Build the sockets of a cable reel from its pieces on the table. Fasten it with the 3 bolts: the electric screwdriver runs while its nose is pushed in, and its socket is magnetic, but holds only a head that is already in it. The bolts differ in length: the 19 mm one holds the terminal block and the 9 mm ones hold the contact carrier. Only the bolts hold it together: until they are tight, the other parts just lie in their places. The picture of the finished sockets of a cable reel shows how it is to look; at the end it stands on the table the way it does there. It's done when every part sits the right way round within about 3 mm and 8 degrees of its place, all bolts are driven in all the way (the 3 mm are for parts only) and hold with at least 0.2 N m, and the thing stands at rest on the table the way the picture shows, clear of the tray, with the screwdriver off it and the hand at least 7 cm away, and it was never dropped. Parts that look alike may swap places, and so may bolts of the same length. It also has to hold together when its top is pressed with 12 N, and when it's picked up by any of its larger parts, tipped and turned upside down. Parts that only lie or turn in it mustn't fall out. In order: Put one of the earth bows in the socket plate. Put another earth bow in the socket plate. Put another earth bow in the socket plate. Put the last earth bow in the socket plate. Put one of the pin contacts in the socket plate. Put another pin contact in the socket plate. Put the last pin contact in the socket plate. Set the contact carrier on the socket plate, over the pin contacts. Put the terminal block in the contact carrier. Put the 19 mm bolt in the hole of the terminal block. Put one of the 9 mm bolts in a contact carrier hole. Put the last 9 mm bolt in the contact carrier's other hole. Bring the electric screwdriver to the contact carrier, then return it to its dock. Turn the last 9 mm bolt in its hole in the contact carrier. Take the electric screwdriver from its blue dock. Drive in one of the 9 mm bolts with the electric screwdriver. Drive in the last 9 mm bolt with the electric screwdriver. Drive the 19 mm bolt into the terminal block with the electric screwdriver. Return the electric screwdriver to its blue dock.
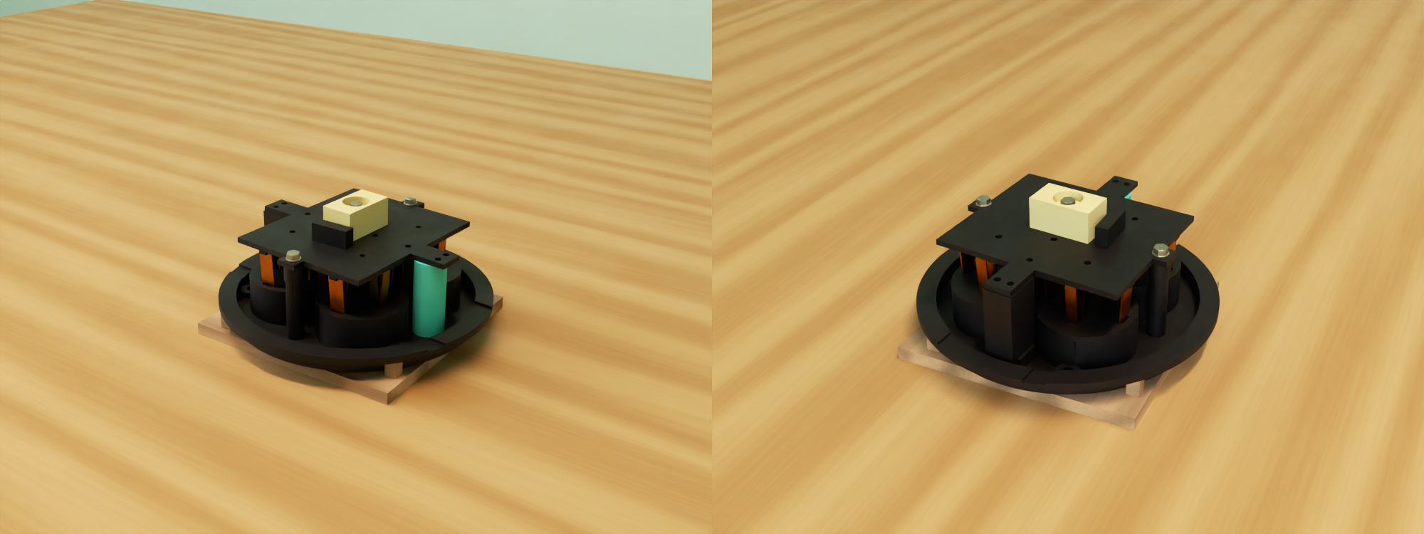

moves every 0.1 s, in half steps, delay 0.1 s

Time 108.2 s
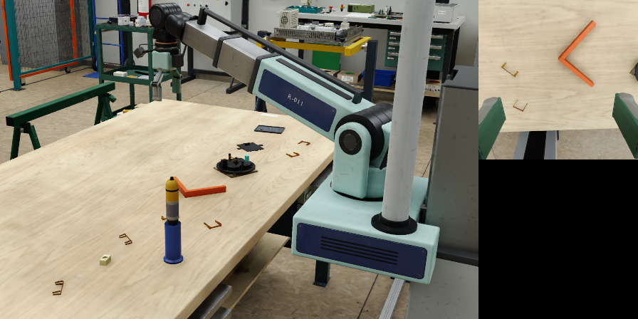C520 R450612671500600501541499591096e468562655

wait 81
R500498500
R500490500
R503478502
R520474516500502500500
R542480533500506500500
R566498552502510501500
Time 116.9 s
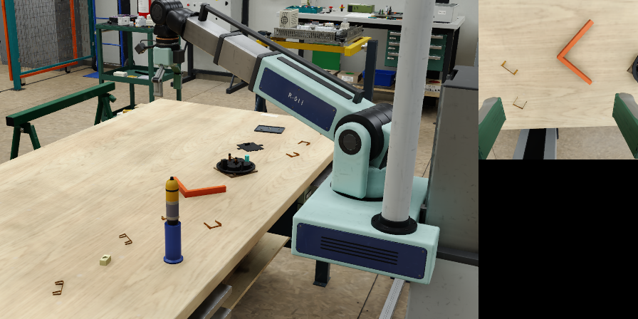C520 R453608673500600501542499591096e470559657

R582518564500512503500
R590532570500512503500
R593538573502512501460
R593540573502514501460
R593540573502514501460
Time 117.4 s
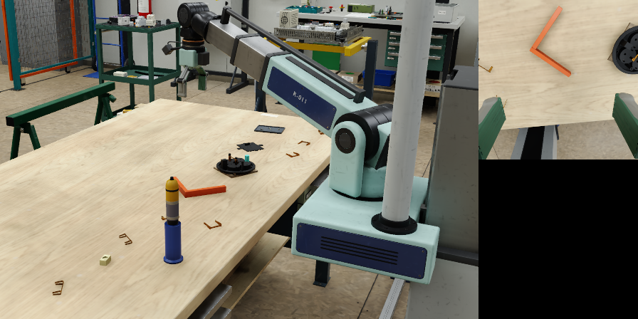C520 R471614688498600502550500587095e487564668

R594542574502514501500
R594542574503512500468
R594540574503512500500
R594540571502512501500
R594542571502514501500
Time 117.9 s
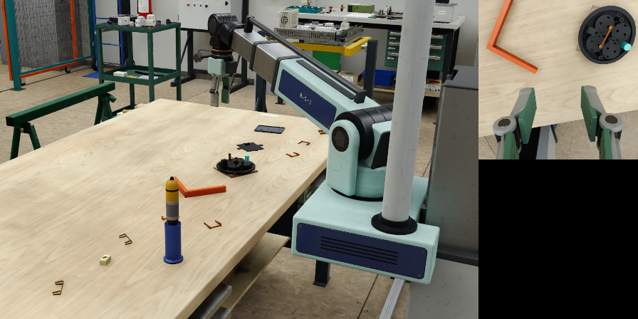C520 R491623703497600502558500581044e505571681

R594540571502514501500
R593540573503514500500
R593540573503512500500
R593540573503512502500
R593542573502512501500
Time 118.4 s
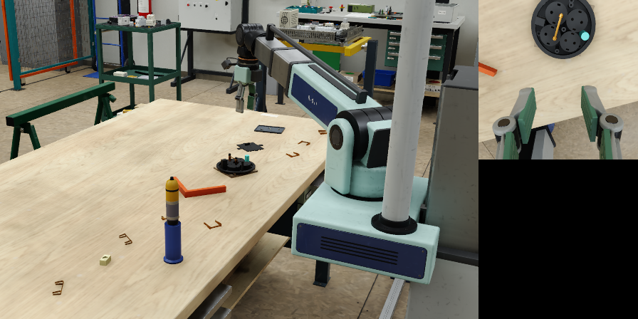C520 R511631719496600504566500575044e522579694

R592542574502514501500
R592542574503514500500
R593542573503514500500
R596540572503512500500
R594540571502512501500
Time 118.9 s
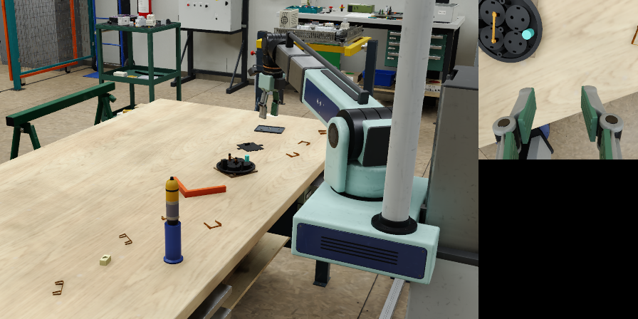C520 R531640735496600505573499568044e539586708

R593542573502514501500
R593542573502514501500
R593544573503514500500
R588544569503512500500
R578544559503510500500
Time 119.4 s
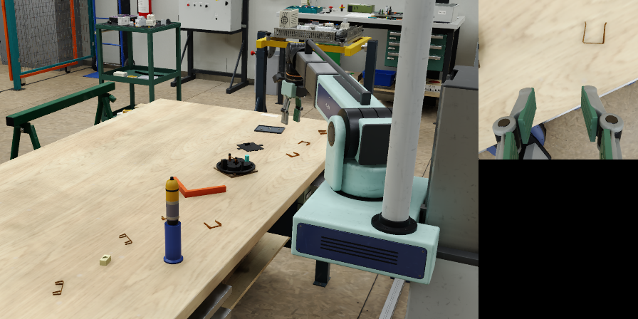C520 R551649750495600507579500561044e556594722

R555542540
R528534522502504501500
R511522509
hold
hold
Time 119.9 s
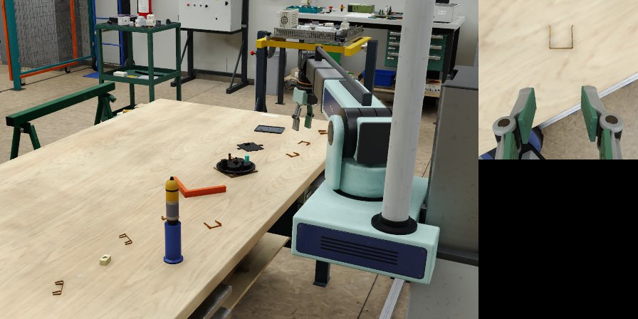C520 R558656756495600508581500558044e563600726

hold
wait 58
R499508502
R498528506502502501500
R495558513504502501500
R492588519508504503500
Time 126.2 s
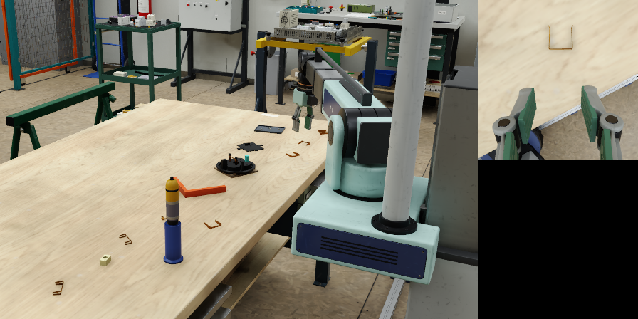C520 R558659756495599508581499558044e563603727

R491608521509504505500
R491612518508504506500
R492596514508504506500
R494568508
hold
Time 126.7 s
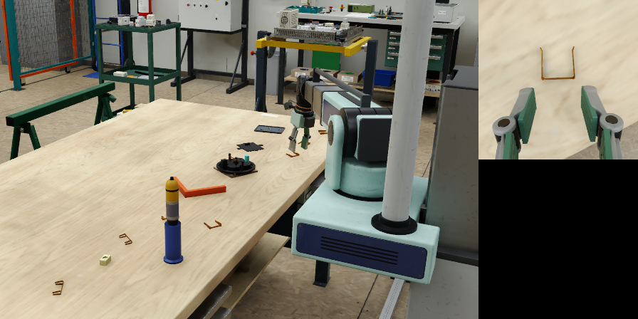C520 R556680760491599514583499556044e563622727

R499512502
hold
hold
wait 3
R500504500
R500508500
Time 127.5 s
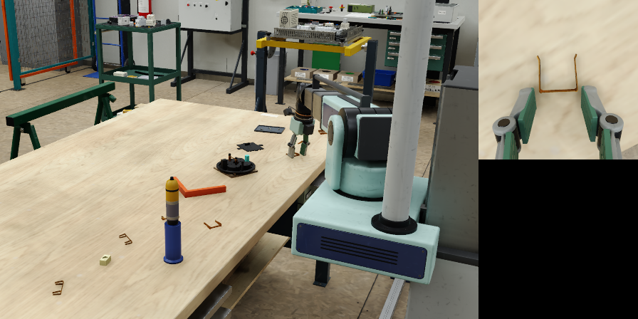C520 R556682760491598515583499555044e563623727

R500512500
R500510500
R500500500
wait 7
R500498500
hold
hold
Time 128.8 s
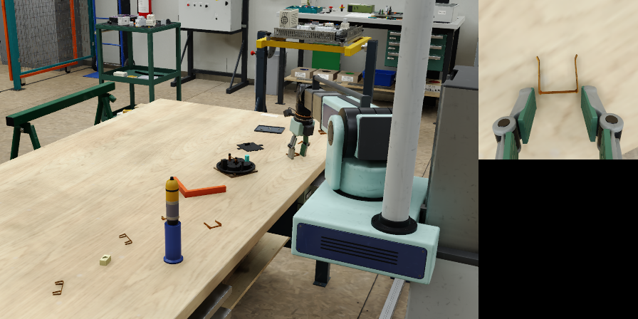C520 R556683760491598515583499555044e563624727

hold
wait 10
R500500500500500500487
hold
hold
hold
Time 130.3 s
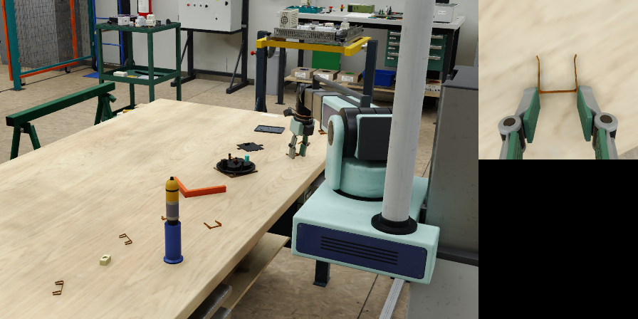C520 R556683760491598515583499555036e563624727

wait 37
R500492500
R500480500
R492460494494492495500
R478444486486482489500
R462436478476472481500
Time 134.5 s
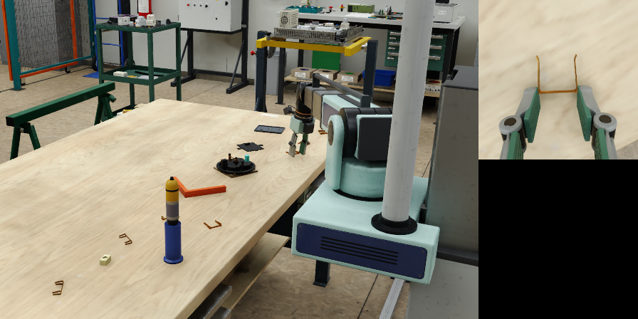C520 R555679760492599513582499557036e561619728

R451438472471464475500
R446446468468458470500
R443454466467456467500
R443462466470456464500
R443470466473456463500
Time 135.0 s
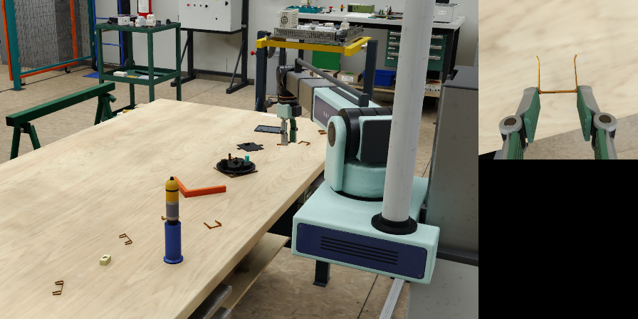C520 R544667753511599493562499578036e540609733

R443478466475456460500
R443482468478456460500
R443486468481456457500
R445488470483456456500
R445490470486458456500
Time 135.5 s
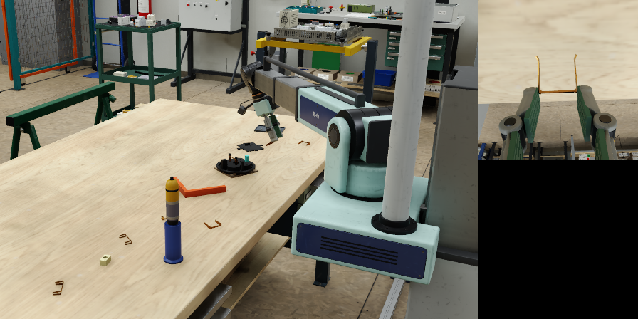C520 R532663746544589486533499594036e513612730

R444492471491458457500
R444494471493458457500
R445494472496456456500
R445490472499456456500
R444488474502456456500
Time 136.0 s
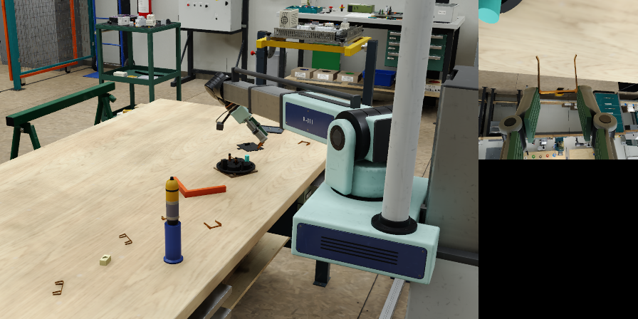C520 R521661740572569499502499600036e489620717

R443486473505458455500
R441484472507456455500
R441482472512456456500
R439480470515456456500
R441480474516458460500
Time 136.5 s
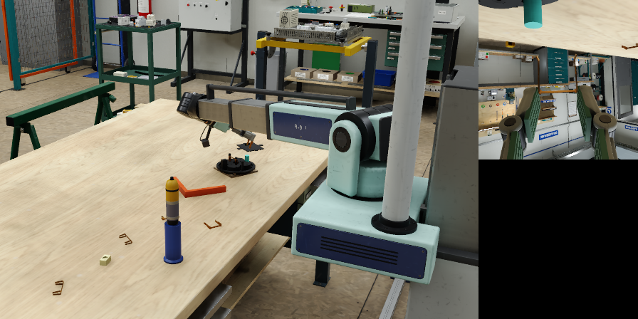C520 R508658734586542528469499595036e472631696

R446484475517460462500
R456492481513470470500
R473506486509480482500
R487510495505490491500
hold
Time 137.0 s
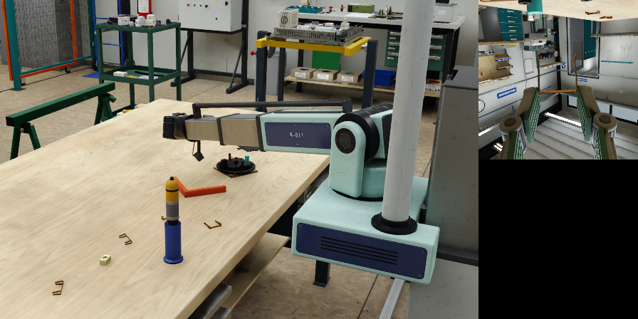C520 R499656730584518551448500585036e467641682

hold
hold
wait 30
R500506500
R500528503
R503558505502502501500
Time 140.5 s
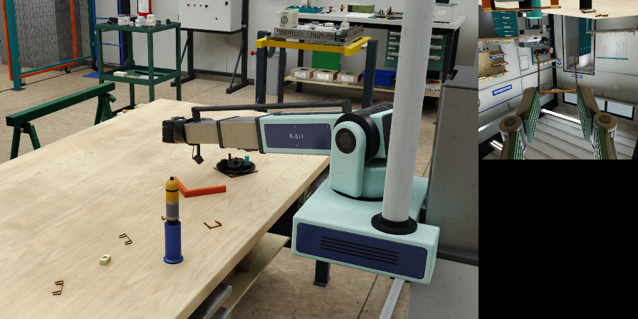C520 R498657730584518552447500585036e467642682

R506574505
R506566505502504501500
R504538501500502500500
R502516501
hold
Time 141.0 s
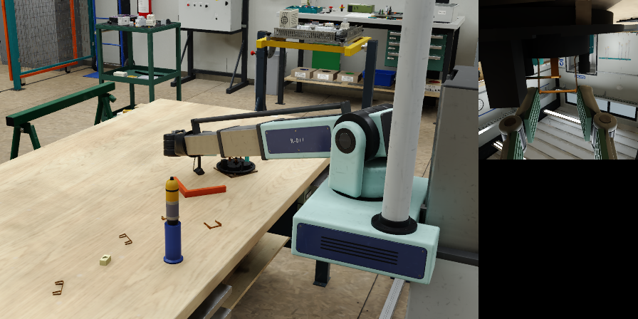C520 R499669731584517551449499586036e467652684

hold
R500500500
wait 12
R500500500499500502500
R500500500496500502500
hold
hold
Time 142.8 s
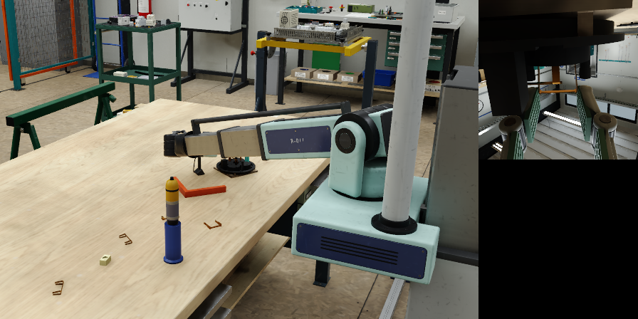C520 R499669731584519550449500586036e467651684

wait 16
R500502500
R500506500
R500510500
hold
hold
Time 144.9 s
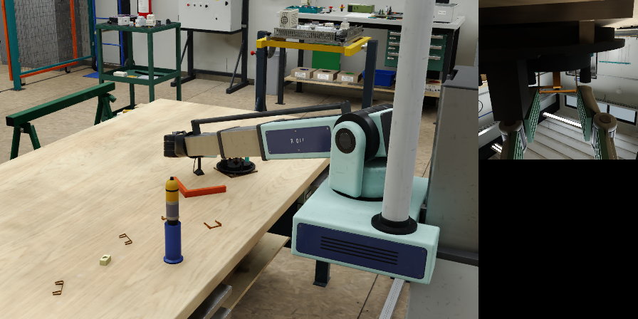C520 R499670731584519550449500586036e467652684

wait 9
R500502500
R500504500
R500508500
R500508500
R500508500
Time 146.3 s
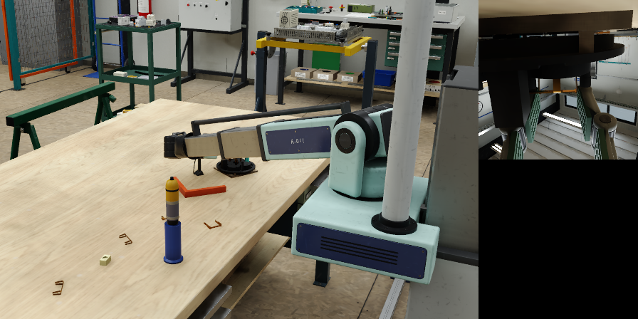C520 R499671731584519550449500586036e467653684

R500506500
hold
hold
R500500500500500500515
R500500500500500500506
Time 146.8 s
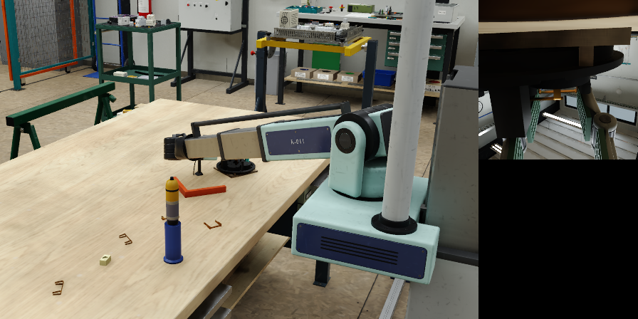C520 R500672731584519550449500586036e467654684

hold
hold
hold
hold
hold
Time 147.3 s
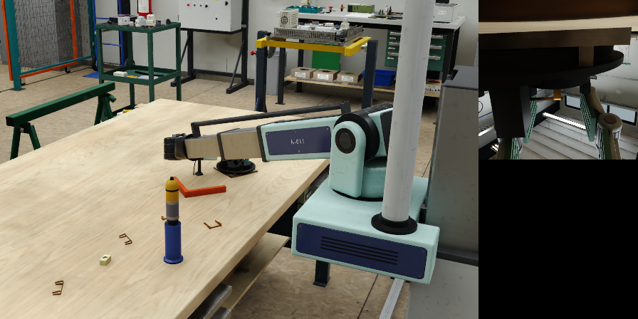C520 R500672731584519550449500586042e467654684

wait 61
R500496500
R500486500
R505472507499498502500
R518462519495496509500
R534462537488494519500
R552472554483492528500
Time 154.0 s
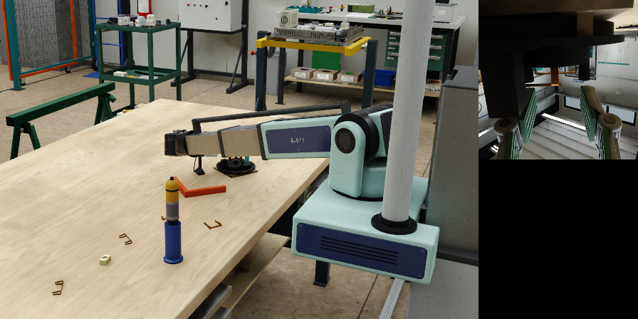C520 R501667732583522551447500585042e470647686

R564484568480490532500
R568494571477488536500
R570496573474486536505
R570498573474486536500
R570498573474486536500
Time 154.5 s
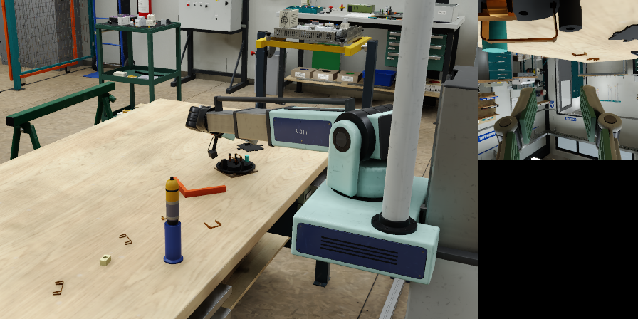C520 R514665746570549551441501581042e490631698

R567498573476488534496
R567498570474488533500
R567496570474488533500
R568498569473488532500
R565498569473488532500
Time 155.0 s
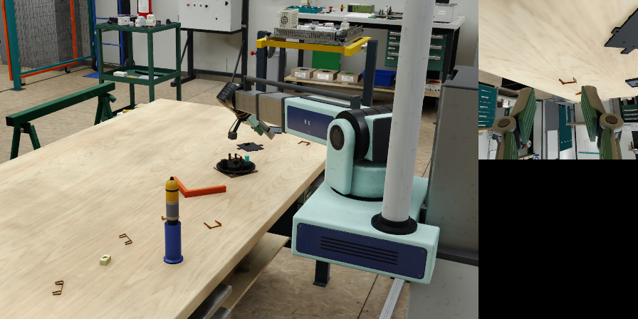C520 R529664762551574544434500575044e512619716

R565498569474488530500
R565496569474488530500
R565496569472488529500
R564496568471488528500
R564496568471488528500
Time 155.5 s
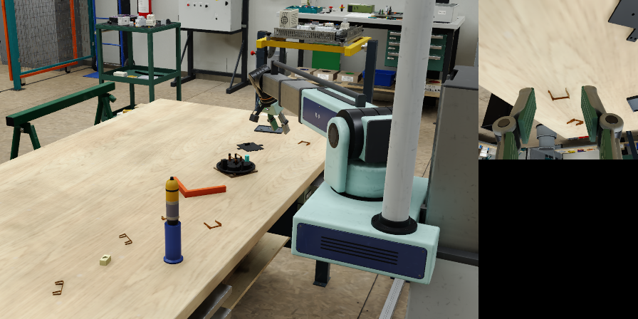C520 R543664776529591531428500569044e534611737

R563496565471488528500
R563498565471488528500
R563496565469488527500
R565496566469490527500
R565496566467490525500
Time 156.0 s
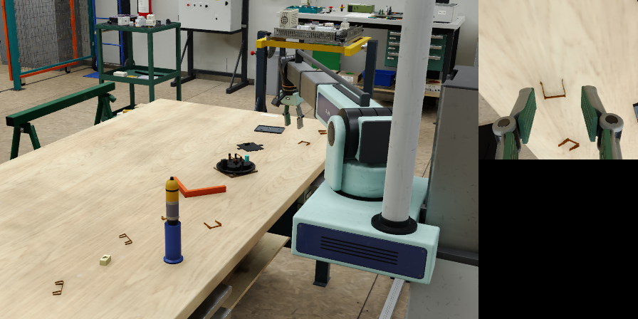C520 R556663790508599511422499563044e556606762

R563498565469490524500
R559502561470490522500
R549508551475490519500
R531518532483494512500
R516520515
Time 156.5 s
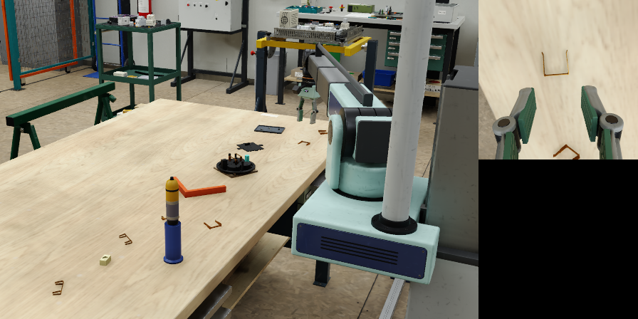C520 R569663803491599490418499557044e574607785

hold
R503506500
R500502500
R500502500
hold
hold
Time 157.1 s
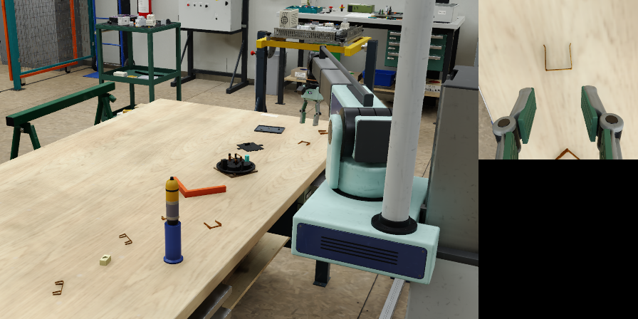C520 R570666804490599487418499557044e575609786

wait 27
R500504500
R500522500
R498558499503498500500
R497592498
R497600495
R497572495
